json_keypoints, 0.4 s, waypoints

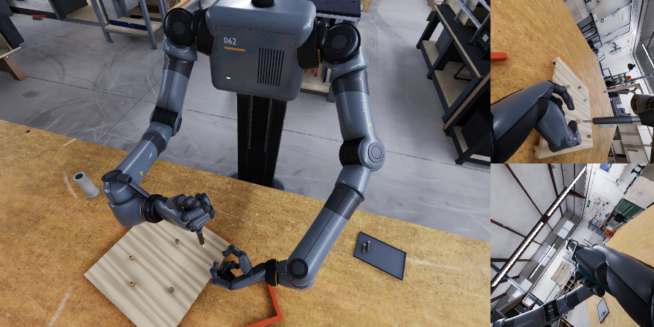R 513 6 1100, -66 71 23, 75 65 14, 0, tips 69 94 79, 24 43 83, 6 39 78, -12 32 71. L 571 19 870, -44 -90 4, -78 41 47, 10, tips 17 -28 107, 26 -65 109, 6 -44 75, -13 -40 66. Base. Camera 780 136 1542, -63 -15 -76, -25 97 2
{"right": {"points": [592.7, -79.4, 1072.7, 505.7, -0.3, 1098.4, 520.6, 12.7, 1101.3], "thumb": [68.6, 94.0, 78.8], "index": [24.3, 43.0, 83.2], "middle": [5.6, 38.7, 78.2], "ring": [-12.3, 32.3, 70.5]}, "left": {"points": [623.5, 127.0, 864.8, 558.8, 25.6, 876.9, 582.3, 13.4, 862.9], "thumb": [17.2, -27.7, 107.3], "index": [25.6, -64.8, 108.5], "middle": [5.6, -43.6, 74.8], "ring": [-13.1, -40.0, 66.3]}, "base": [0.0, 0.0, 0.000]}

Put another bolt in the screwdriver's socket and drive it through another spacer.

{"right": {"points": [662.7, -211.3, 1055.6, 606.5, -107.7, 1080.3, 624.9, -100.3, 1083.2], "thumb": [66.3, 95.4, 79.4], "index": [24.3, 42.6, 77.8], "middle": [5.6, 39.7, 73.3], "ring": [-12.3, 34.8, 65.2]}, "left": {"points": [625.8, 131.6, 865.3, 560.8, 30.3, 877.4, 584.6, 17.9, 863.2], "thumb": [17.1, -28.4, 107.3], "index": [25.1, -64.6, 108.5], "middle": [5.6, -43.7, 74.4], "ring": [-13.3, -40.0, 66.4]}}
